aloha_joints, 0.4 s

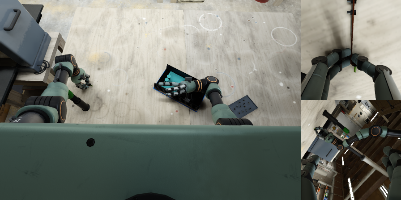R joints 15 6 47 97 -103 -160, 419 -65 195, -13 99 11, -66 -17 73, 126, tips 0 -72 145, 12 71 146, -12 71 146. L joints 27 17 42 15 -70 142, 522 405 18, 1 1 -100, 90 -43 1, 0, tips 0 9 145, 12 -7 146, -12 -7 146. Torso joints 855. Base. Camera 110 1 830, 36 0 -93, 1 -100 0
[0.475, 0.291, 0.729, 0.267, -1.214, 2.475, 0.00, 0.000, 0.009, 0.145, 0.012, -0.007, 0.146, -0.012, -0.007, 0.146, 0.267, 0.104, 0.814, 1.685, -1.806, -2.791, 1.00, 0.000, -0.072, 0.145, 0.012, 0.071, 0.146, -0.012, 0.071, 0.146, 0.855, 0.000, 0.000, 0.000]

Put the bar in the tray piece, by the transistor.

[0.430, 0.307, 0.869, 0.280, -1.308, 2.500, 0.00, 0.000, 0.000, 0.141, 0.012, -0.003, 0.144, -0.012, -0.001, 0.144, 0.266, 0.104, 0.815, 1.685, -1.806, -2.791, 1.00, 0.000, -0.072, 0.145, 0.012, 0.072, 0.146, -0.012, 0.071, 0.146, 0.855, 0.000, 0.000, 0.000]
